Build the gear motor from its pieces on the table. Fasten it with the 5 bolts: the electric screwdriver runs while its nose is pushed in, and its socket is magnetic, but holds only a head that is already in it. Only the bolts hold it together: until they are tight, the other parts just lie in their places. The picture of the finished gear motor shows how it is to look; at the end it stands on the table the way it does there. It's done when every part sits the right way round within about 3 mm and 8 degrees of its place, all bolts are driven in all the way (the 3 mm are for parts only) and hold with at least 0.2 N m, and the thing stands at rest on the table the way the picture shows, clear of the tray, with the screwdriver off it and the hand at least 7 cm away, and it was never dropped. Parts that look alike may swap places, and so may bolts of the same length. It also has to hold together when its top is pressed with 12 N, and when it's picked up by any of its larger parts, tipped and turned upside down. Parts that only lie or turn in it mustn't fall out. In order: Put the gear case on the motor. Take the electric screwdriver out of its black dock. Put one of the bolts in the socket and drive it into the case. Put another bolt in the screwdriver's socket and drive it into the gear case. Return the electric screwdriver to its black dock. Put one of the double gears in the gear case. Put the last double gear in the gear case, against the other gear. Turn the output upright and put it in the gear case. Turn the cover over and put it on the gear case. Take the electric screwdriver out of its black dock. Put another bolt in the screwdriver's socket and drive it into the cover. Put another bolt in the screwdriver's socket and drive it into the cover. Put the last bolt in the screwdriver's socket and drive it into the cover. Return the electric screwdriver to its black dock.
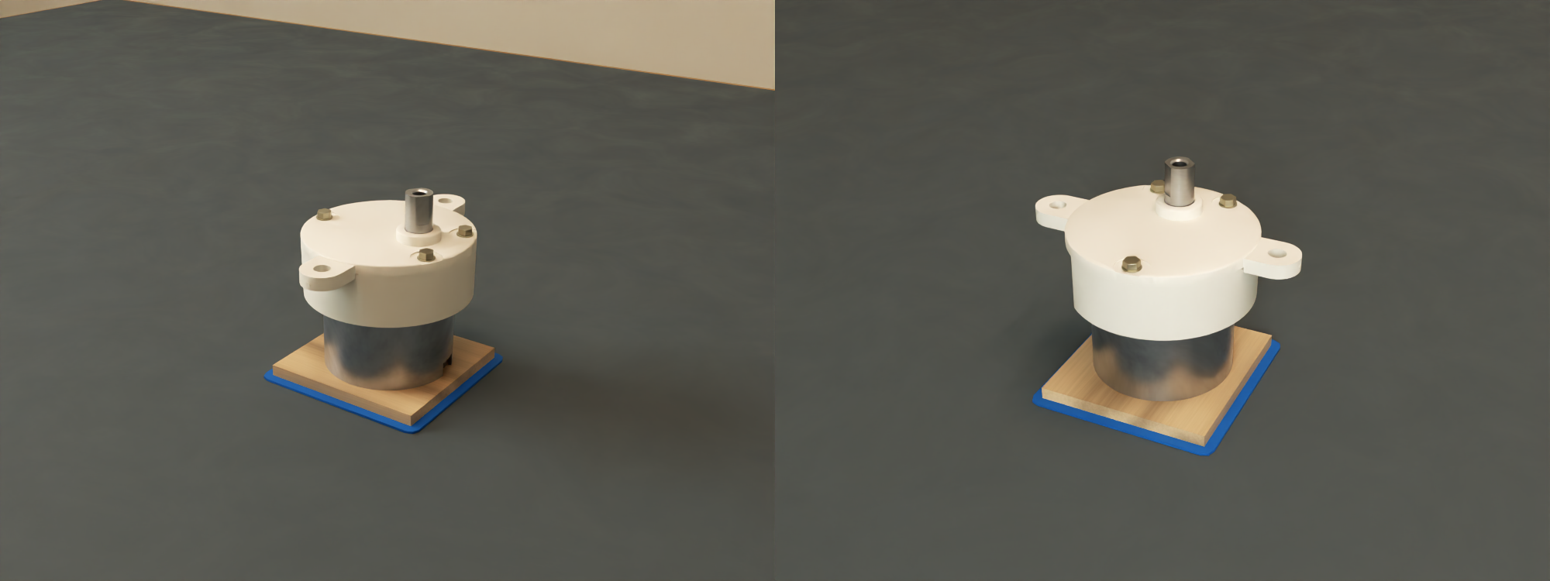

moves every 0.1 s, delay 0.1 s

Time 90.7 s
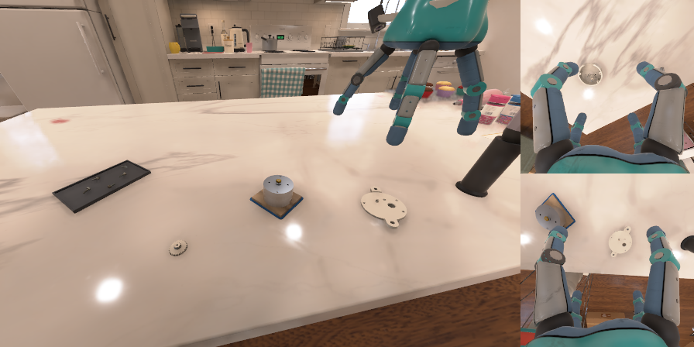C535 R543524309500600500586500450126t500427623i572500623m500572623r428500623e613471287 L352527294500600500595500532103t500558623i557500623m500442623r442500623e353460222 E495535

L474531498500497500500t500498500i498500500
L482534498t500499500i499500500m500501500r501500500
L489531499
L495525500
L499518500500499500500
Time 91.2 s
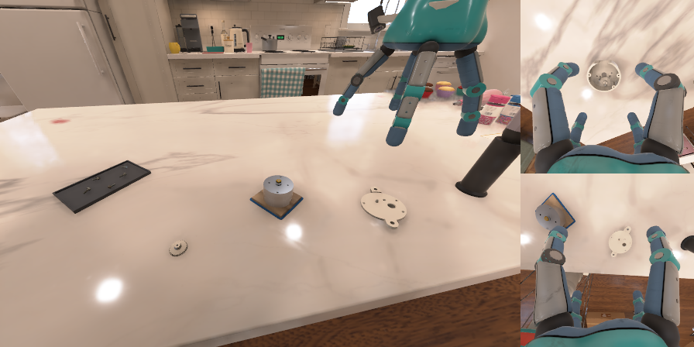C535 R543525309500600500586500450126t500427623i572500623m500572623r428500623e613471287 L341546294500600500594500535100t500557623i557500623m500443623r443500623e353468226 E495535

L501509500
hold
hold
hold
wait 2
L500498499
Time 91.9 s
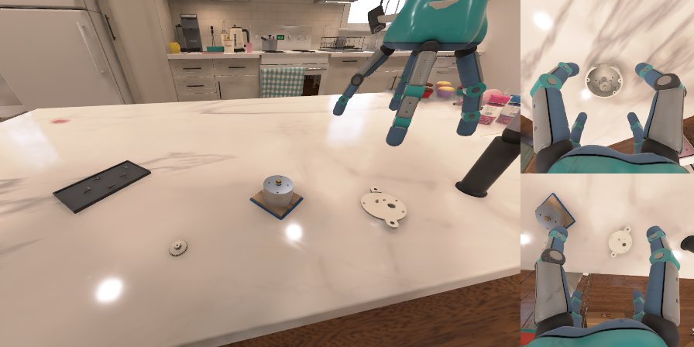C535 R543525309500600500586500450126t500427623i572500623m500572623r428500623e613471287 L341549294500600500593500536100t500557623i557500623m500443623r443500623e353469227 E495535

hold
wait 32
L499501500
L498507500
L497514500
L496520499
